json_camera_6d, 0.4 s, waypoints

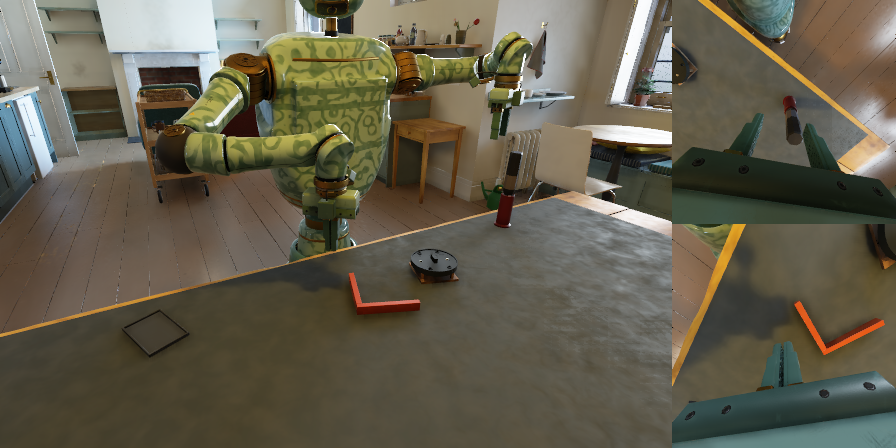R -9 44 820, 1 91 41, 97 9 -22, 2. L 457 -255 1063, 1 91 42, 64 -33 69, 56. Base. Camera 1252, -1 -91 -41
{"right": {"position": [-0.009, 0.044, 0.820], "rotation": [0.240, -0.395, 0.887, 0.971, 0.093, -0.221], "gripper": 0.002}, "left": {"position": [0.457, -0.255, 1.063], "rotation": [-0.767, -0.260, 0.586, 0.641, -0.326, 0.695], "gripper": 0.056}, "base": [0.000, 0.000, 0.000]}

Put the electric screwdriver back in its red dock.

{"right": {"position": [-0.009, 0.044, 0.820], "rotation": [0.240, -0.395, 0.887, 0.971, 0.092, -0.221], "gripper": 0.006}, "left": {"position": [0.456, -0.255, 1.062], "rotation": [-0.767, -0.266, 0.584, 0.641, -0.325, 0.695], "gripper": 0.056}, "base": [0.000, 0.000, 0.000]}
